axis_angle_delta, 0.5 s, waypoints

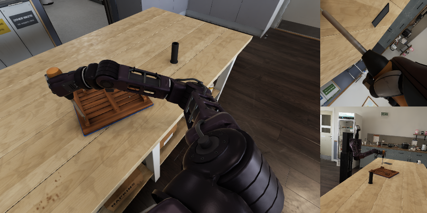R 597 -145 977, 99 -1 -12, -1 98 -20, 0, tips 31 51 88, 16 29 67, 5 25 65, -7 21 62, -18 23 63. Base. Head -51 50. Camera 100 -62 1299, 41 -50 -77, -77 -63 0

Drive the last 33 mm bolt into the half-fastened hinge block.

position: -0.1 0.0 -0.6; rotation: -0.14 0.99 0.08 0.3; thumb: -0.2 1.0 -0.6; index: 0.0 0.7 -2.4; middle: 0.0 1.4 -1.8; ring: -0.2 1.3 -2.0; little: -0.2 1.2 -2.7
base: 0.0 0.0 0.0
